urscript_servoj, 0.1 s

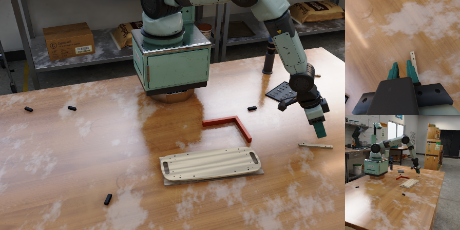R joints -25 65 19 91 -22 3 -14, 452 384 803, 19 42 -89, 91 -41 0, 24. Camera 1178 -361 1541, -77 24 -59, 30 95 0
servoj([-0.4421, 1.1267, 0.3238, 1.5814, -0.3910, 0.0588, -0.2374])
rq_move(191)

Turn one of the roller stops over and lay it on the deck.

servoj([-0.3193, 1.1588, 0.3813, 1.6693, -0.4534, -0.1604, -0.2921])
